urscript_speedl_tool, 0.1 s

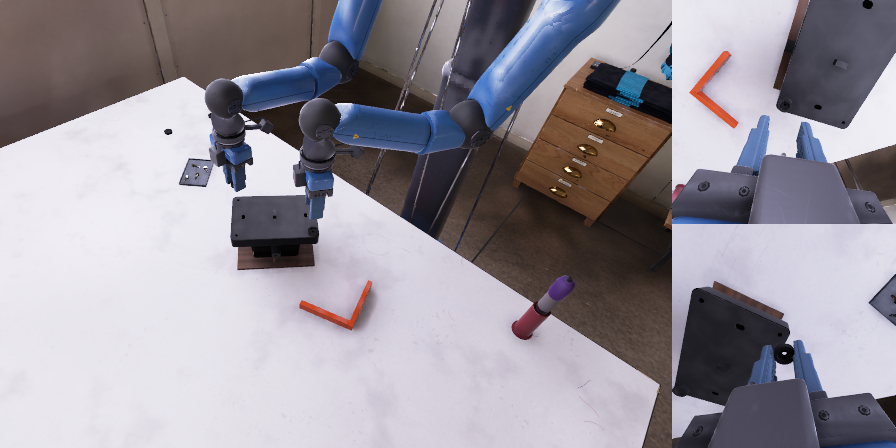R -181 677 713, 0 100 0, -69 0 72, 24. L 9 644 614, 0 100 0, -25 0 97, 35. Base. Camera 835, 7 75 66, 100 -9 0

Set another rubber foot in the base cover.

speedl(in_tool([0.005, -0.018, 0.026, -0.04, -0.01, -0.04]), a=5) # right
rq_move(255) # right
speedl(in_tool([0.000, 0.000, 0.000, 0.00, 0.00, 0.00]), a=5) # left
rq_move(160) # left
set_base([0.000, 0.000, 0.00])
